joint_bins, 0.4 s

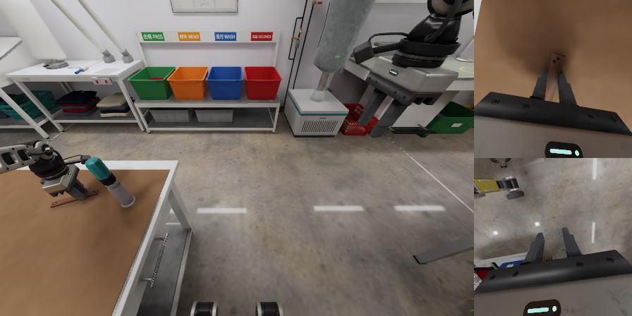R joints 110 60 -88 101 -77 106 -48, 422 -296 334, 0 0 -100, 100 2 0, 36. L joints 77 56 -118 38 -62 62 -90, 454 579 16, 0 0 -100, -92 -40 0, 22. Torso joints 408. Base. Head 0 44. Camera 122 0 525, 72 0 -70, 0 -100 0

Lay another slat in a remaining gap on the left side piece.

128 128 128 128 128 128 128 83 141 136 126 142 120 133 135 44 128 128 128 128 128 128
